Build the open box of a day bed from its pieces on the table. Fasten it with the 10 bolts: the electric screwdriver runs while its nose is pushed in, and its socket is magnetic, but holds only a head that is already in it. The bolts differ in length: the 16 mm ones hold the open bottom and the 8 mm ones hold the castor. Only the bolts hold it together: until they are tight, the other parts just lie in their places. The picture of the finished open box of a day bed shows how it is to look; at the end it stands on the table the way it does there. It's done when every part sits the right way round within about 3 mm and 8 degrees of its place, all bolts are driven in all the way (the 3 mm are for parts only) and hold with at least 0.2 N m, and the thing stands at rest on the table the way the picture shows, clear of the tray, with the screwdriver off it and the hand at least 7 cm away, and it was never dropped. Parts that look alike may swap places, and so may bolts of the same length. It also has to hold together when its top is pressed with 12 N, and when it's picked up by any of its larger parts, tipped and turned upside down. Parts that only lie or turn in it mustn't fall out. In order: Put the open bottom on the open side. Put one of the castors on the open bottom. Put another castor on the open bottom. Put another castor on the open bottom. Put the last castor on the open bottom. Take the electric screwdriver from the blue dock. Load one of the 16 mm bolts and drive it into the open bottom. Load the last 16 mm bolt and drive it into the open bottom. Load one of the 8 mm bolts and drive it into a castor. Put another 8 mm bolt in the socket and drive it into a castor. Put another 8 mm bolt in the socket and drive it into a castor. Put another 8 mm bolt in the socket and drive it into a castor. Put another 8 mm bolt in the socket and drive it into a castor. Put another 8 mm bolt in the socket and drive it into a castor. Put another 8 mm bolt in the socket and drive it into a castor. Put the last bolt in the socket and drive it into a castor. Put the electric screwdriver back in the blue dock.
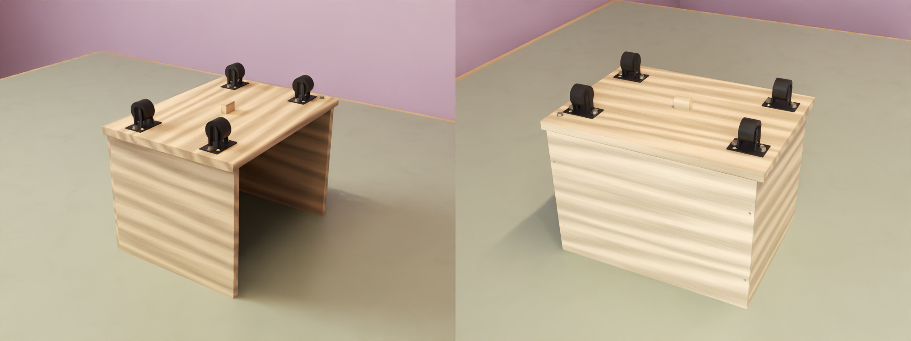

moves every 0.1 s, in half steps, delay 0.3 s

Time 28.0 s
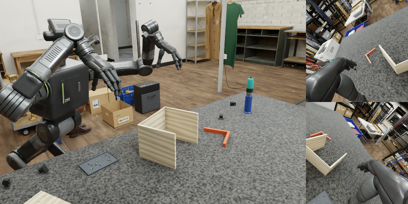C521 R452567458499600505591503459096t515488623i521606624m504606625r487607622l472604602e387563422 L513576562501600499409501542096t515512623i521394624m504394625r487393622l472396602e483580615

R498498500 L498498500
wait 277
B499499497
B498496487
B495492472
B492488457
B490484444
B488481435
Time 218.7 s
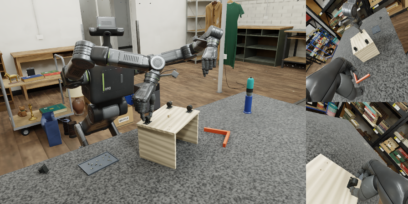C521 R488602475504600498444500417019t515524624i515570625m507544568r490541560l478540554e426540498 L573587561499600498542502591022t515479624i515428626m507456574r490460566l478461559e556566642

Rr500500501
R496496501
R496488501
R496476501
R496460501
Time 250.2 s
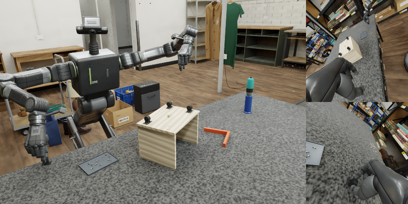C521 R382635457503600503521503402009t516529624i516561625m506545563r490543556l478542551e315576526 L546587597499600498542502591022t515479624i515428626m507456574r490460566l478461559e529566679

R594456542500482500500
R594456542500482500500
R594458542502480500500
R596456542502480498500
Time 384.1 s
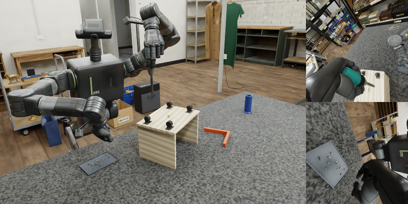C521 R447631475543589514429523566001t517535607i518559608m507543574r490540566l479539559e369579466 L498557494500600499491501600029t516477625i524434625m507433625r490457556l478458551e521532580

R487540507477480536500e578466519
R492534502486488522500
R496526501
R496520501497498505500
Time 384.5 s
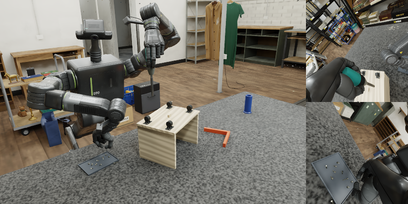C521 R442641476507600499410506544001t517535607i518559608m507543574r490540566l479539559e386573468 L498557494500600499491501600029t516477625i524434625m507433625r490457556l478458551e521533580

R498508502
R498502502
hold
hold
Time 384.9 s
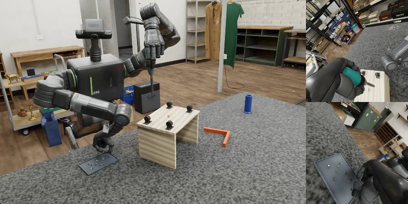C521 R441646476500600495409502541001t517535607i518559608m507543574r490540566l479539559e393572470 L498557494500600499491501600029t516477625i524434625m507433625r490457556l478458551e521532580

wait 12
Ri500501500
R498502498500502498500t501499500
R494510493500504498500
R493516489500506500500t500498500i499502500
R493520489500506500500i500501500
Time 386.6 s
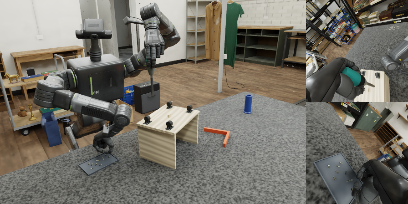C521 R441646476500600495409502541002t517535607i518559608m507543574r490540566l479539559e393572470 L498557494500600499491501600029t516477625i524434625m507433625r490457556l478458551e521532580

R496518493i500501500
R498516498500502500500
R498510502
hold
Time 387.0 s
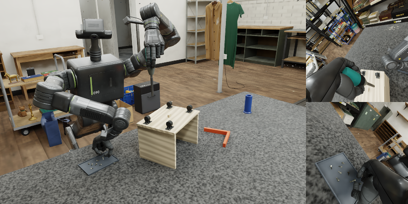C521 R440649474500600495410502544004t518533607i518561608m507543574r490540566l479539559e393574469 L498557494500600499491501600029t516477625i524434625m507433625r490457556l478458551e521532580

hold
hold
hold
hold
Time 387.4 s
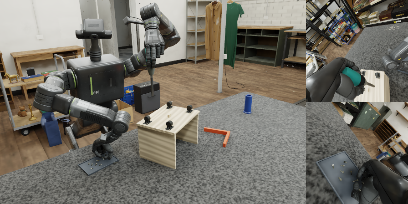C521 R440652474500600495410502544004t517533607i518561608m507543574r490540566l479539559e393575469 L498557494500600499491501600029t516477625i524434625m507433625r490457556l478458551e521532580

R498498500
R498500498
hold
Li498514495
Rt500505500i500495500
hold
Lt502473492i498514496
R500500502i500495500
hold
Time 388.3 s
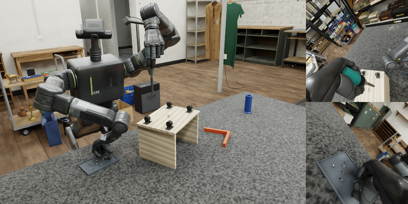C521 R440652474500600495410502544003t517534607i518560608m507543574r490540566l479539559e393576469 L498557494500600499491501600029t516477624i524433625m507433625r490457556l478458551e521532580

Rt500501500i500496500 Lm499512495
Rt500499499i500499499
Rt500501498i500499499m500500497r500500497l500500498
hold
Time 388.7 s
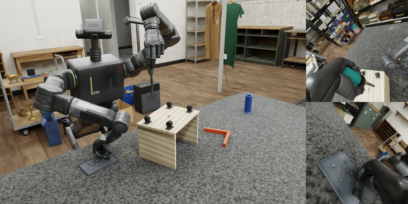C521 R440652474500600495410502544000t517537607i519555608m507543574r490540566l479539559e393576469 L498557494500600499491501600029t516477625i524433625m507433625r490457556l478458551e521532580

R498500500t501503499i501497500m500500497r500500497l500500497e491524496
R498498500m500500497r500500497
R498494502i500497499m500500497l500500498
R498488502m500500497r500501497l500501498
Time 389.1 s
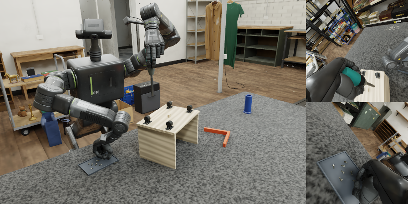C521 R440652474500600495410502544000t517537605i519554607m507543571r490540564l479539558e393576469 L498557494500600499491501600029t516477624i524433625m506433625r490457556l478458551e521532580

R498480502t500502499i500498499m500501498e500482502
R498476502l500501499
Rr500501499l500501499
Rm500500499
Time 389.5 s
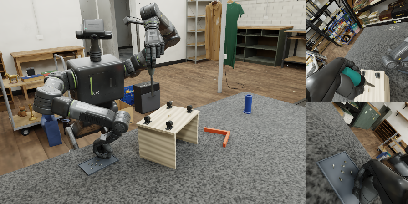C521 R440652474500600495410502544000t518539605i519552607m507543568r490541561l479540555e391578469 L498557494500600499491501600029t516477624i524433625m506433625r490457556l478458551e521532580

hold
hold
hold
hold
